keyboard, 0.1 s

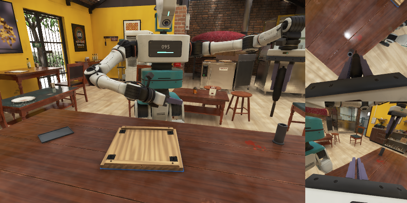R 131 259 783, 81 33 48, 51 0 -86, 7. L 563 172 729, 1 100 1, -67 0 74, 30. Base. Camera 440, 0 31 95, 100 -1 0

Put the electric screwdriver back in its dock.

L> d14 f6 s4 x30
